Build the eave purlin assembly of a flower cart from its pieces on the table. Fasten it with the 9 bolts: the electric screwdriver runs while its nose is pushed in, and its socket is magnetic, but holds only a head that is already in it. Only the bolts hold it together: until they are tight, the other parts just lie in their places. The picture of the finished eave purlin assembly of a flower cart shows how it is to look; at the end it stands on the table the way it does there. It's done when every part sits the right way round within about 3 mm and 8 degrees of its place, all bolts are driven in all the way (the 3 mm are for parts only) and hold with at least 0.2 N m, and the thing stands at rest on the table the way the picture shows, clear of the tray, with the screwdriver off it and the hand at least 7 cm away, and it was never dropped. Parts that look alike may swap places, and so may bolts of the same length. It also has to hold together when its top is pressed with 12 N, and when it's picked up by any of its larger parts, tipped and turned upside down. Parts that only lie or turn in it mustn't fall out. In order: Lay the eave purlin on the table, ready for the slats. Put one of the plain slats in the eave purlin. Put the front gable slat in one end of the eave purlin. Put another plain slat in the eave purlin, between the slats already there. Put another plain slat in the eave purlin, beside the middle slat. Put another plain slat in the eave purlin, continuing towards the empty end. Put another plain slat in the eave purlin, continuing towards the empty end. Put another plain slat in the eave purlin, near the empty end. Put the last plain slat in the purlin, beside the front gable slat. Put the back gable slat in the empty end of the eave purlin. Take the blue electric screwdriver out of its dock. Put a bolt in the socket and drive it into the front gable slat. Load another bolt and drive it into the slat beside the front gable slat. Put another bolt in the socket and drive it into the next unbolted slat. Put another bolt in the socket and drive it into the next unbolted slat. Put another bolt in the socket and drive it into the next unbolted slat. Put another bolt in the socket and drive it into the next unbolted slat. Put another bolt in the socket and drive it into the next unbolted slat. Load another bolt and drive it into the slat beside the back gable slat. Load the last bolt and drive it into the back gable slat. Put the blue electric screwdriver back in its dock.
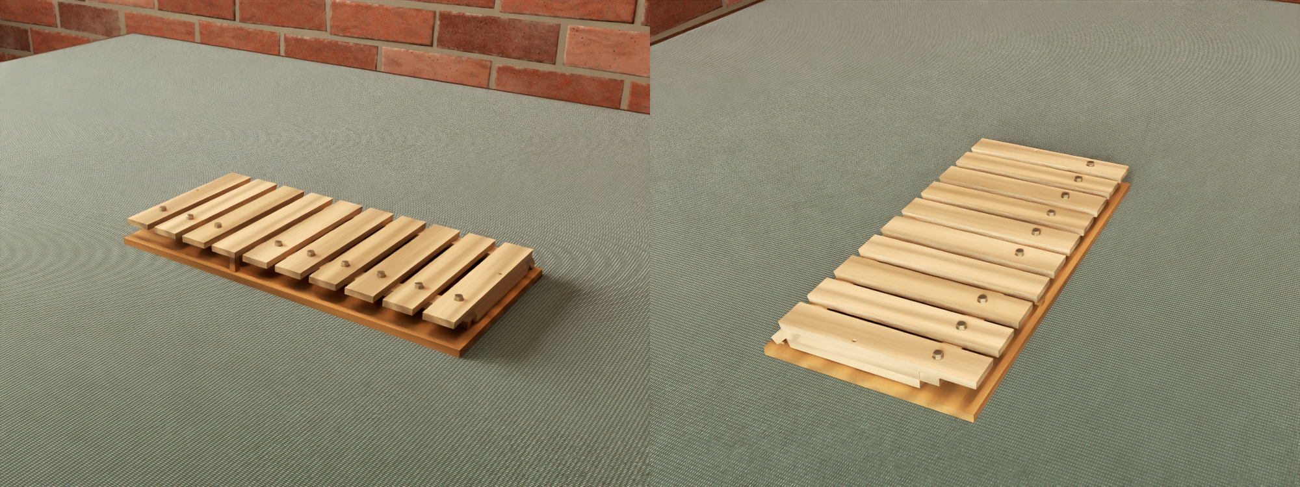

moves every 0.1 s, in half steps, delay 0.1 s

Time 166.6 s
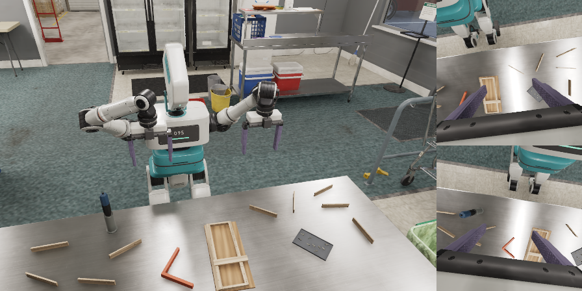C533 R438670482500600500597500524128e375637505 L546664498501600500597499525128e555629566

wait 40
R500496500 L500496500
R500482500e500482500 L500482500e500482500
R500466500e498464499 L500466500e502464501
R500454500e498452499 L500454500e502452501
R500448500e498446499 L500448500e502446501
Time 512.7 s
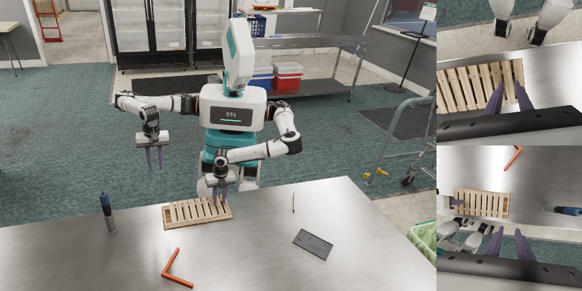C533 R436692499500600499402500479032e394640559 L507744503501600500597499525032e579655501

L525438493500492500500
L539434489500486500500
L557432486501480498500
L567434485502478499500e569458515
L574438483502476501500
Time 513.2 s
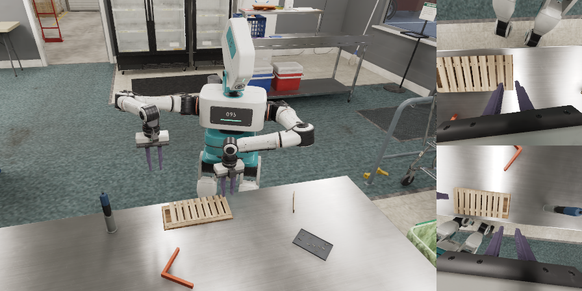C533 R436692499500600499402500479032e394640559 L517726500501600500593499538032e590646503

L579444480500474500500
L582448479501474498500
L582450479501476498500
L584450478501476498500
L586450478501474498500
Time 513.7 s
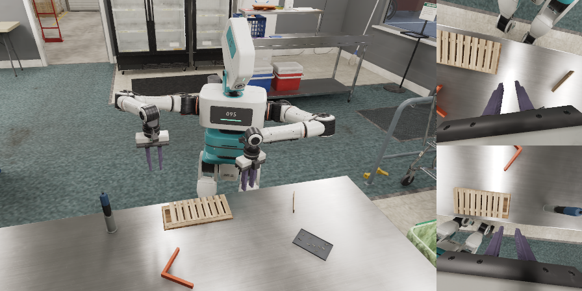C533 R436692499500600500402500479032e394640559 L540711494500600500581500558032e611639510

L584452478502474499500e560484542
L584454478501474498500
L586454478501474498500
L589456477501476498500
L591462478501476498500
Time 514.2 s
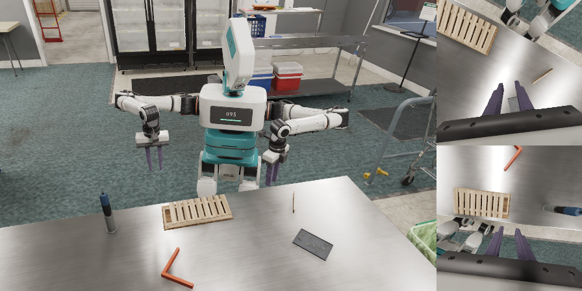C533 R436692499500600499402500479032e394640559 L561699489501600501566499575032e629636522

L586470478501476498500
L575480481501480498500
L559488485501484498500
L539492489501490498500e512498516
L521496494499494498500
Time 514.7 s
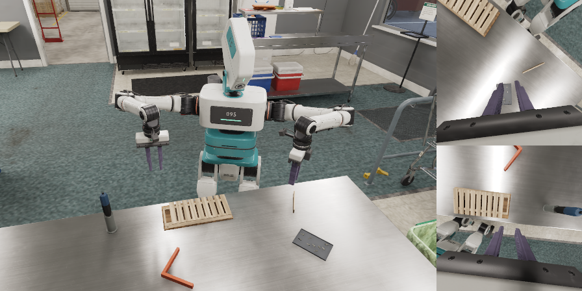C533 R436692499500600499402500479032e394640559 L584691483501600502549498587032e639638531

L507498498
hold
L500500500
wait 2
R502500499 L502500501 B500500505
R509500492500498500500 L511500505500498500500 B500500514
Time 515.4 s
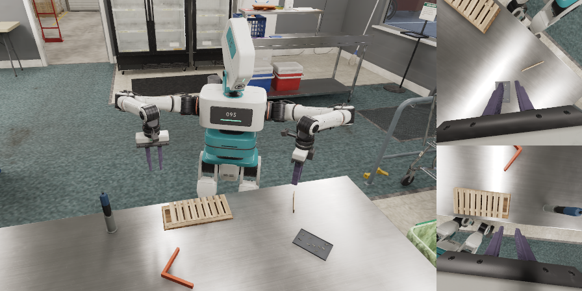C533 R436692499500600499402500479032e394640559 L585691483502600501547498588032e640638532

R520500483500496500500 L524500512502494501500 B500500525
R528500478500492500500 L530500516502492501500 B500500535
R531500477500492500500 L533500522500492500500 B500500544
R532500478500492500500 L532500523500492500500 B500500552
R532500481500492500500 L529500523500492500500 B500500560
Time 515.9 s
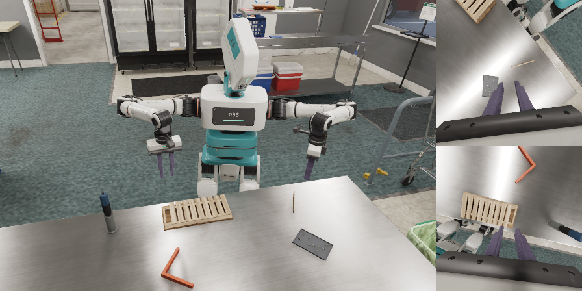C533 R453692486500600500407500464032e402639540 L603691494501600502533498594032e650640550

R531500486500492500500 L525500523500492500500 B500500567
R527500487499494502500 L523500521500494500500 B500500572
R524498491497494501500 L516500519500494500500 B500500575
R518500495498496499500 L511500515 B500500577
R511500499 L507500511500498500500 B500500578
